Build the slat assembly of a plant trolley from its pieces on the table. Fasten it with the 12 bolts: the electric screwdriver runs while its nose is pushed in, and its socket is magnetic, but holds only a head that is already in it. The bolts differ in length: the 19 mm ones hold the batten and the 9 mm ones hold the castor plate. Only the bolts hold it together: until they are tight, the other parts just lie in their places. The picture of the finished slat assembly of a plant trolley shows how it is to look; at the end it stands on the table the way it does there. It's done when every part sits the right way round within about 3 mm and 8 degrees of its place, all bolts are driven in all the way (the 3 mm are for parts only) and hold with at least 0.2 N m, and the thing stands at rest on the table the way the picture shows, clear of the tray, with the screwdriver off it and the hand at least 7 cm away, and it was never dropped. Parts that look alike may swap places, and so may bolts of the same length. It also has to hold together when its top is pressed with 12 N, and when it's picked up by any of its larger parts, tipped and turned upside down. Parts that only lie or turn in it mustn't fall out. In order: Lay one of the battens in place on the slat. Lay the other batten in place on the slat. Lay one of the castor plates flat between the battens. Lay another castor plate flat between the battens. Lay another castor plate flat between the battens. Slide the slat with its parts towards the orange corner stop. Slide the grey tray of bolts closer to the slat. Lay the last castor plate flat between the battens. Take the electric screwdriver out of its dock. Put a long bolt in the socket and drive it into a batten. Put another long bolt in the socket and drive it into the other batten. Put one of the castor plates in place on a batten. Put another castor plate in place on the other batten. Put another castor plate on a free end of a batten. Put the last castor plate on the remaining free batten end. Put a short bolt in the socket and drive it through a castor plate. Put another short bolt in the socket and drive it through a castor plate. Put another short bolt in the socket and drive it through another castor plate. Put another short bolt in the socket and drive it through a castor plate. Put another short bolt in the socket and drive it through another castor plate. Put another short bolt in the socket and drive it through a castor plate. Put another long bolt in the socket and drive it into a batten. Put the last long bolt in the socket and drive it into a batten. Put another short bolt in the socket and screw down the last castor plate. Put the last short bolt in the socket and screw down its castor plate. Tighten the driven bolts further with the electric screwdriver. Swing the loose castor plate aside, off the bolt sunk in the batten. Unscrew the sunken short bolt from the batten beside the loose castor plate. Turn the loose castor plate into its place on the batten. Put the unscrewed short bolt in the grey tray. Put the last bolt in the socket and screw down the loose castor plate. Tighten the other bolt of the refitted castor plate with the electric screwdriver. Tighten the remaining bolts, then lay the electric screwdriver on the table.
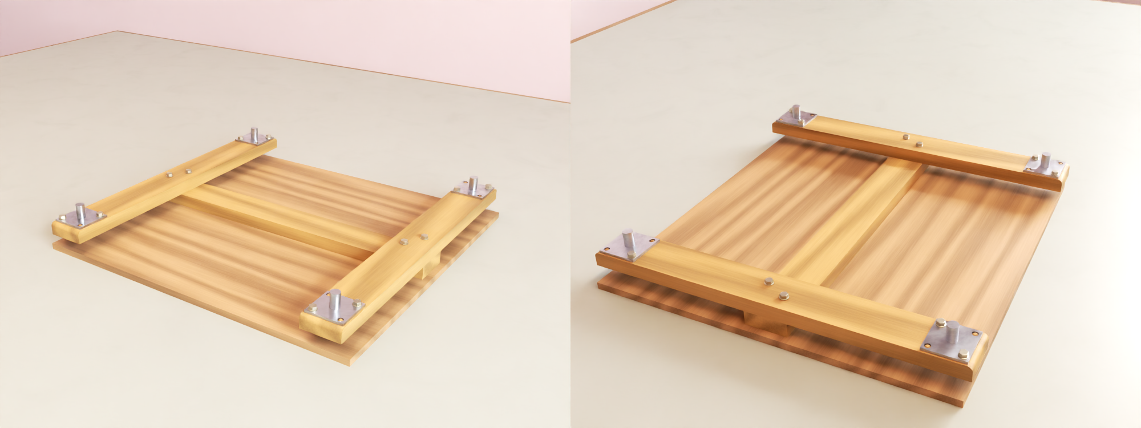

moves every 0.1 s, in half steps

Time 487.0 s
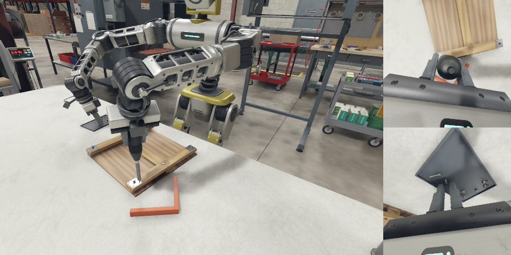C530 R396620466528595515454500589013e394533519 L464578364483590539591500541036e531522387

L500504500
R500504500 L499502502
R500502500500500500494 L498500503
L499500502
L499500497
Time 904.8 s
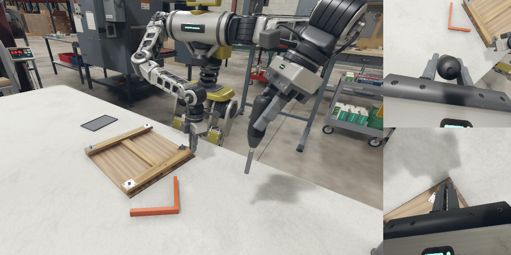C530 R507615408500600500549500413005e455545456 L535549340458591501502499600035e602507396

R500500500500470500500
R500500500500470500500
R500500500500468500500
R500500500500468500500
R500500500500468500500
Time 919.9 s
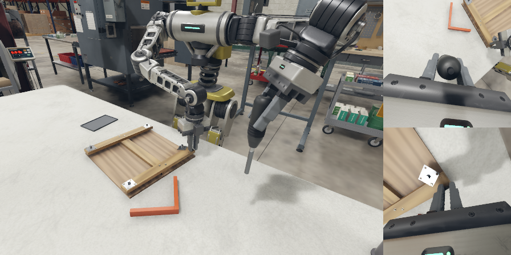C530 R507615408500600500589500545012e455544456 L535549340458591501502499600035e602507396

R500500500500538500500
R500500500500556500500
R500500500500562500500
R499500502500564500500
R499500502500564500500
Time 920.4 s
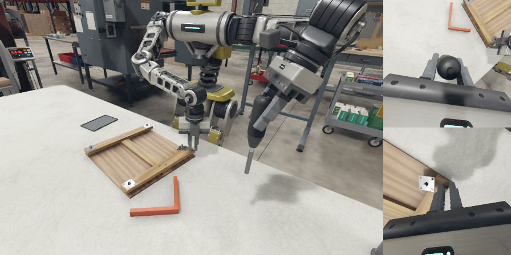C530 R507615408500600500600500499012e455546457 L535549340458591501502499600035e602507396

R500500500500562500500
R502500501500562500500
R502500501500564500500
R500498500500564500500
R500500500500562500500
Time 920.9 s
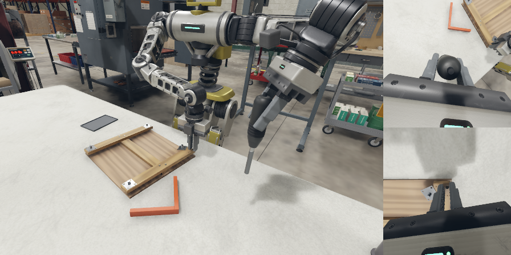C530 R507615408501600500583500444012e456549458 L535549340458591501502499600035e602507396

R500500500500562500500
R500500500502562501500
R501500498502564501500
R501500498499564502500
R500500500499562502500
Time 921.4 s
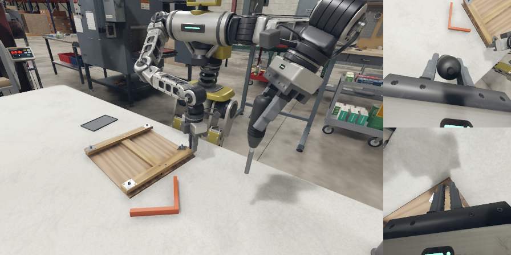C530 R507615408500600500538500408012e458552460 L535549340458591501502499600035e602507396

R499500502500562500500
R500500500500562500500
R502500501500562500500
R502498501500564500500
R499500502500564500500
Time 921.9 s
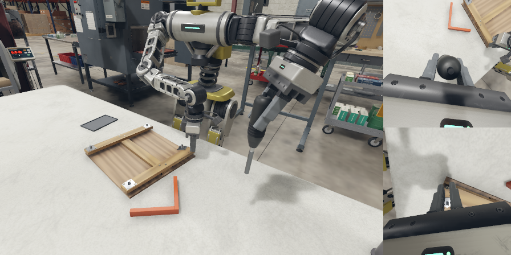C530 R507614408501600500482500402012e459555462 L535549340458591501502499600035e602507396

R500500500500562500500
R500500500500562500500
R502500501500564500500
R500500500500564500500
R500500500500562500500
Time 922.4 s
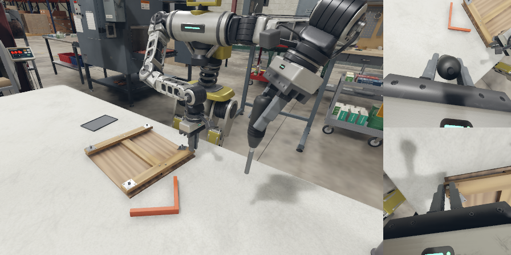C530 R507614408501600500430500428012e461559464 L535549340458591501502499600035e602507396

R500500500500562500500
R499500502500548500500
R499500502500524500500
hold
R498500499
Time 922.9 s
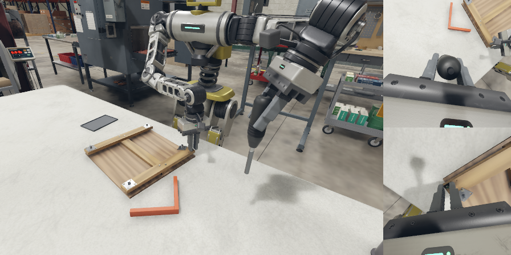C530 R507615408501600500411501455012e463561466 L535549340458591501502499600035e602507396

hold
hold
hold
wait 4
R500500500500500500497
R500500500500500500497
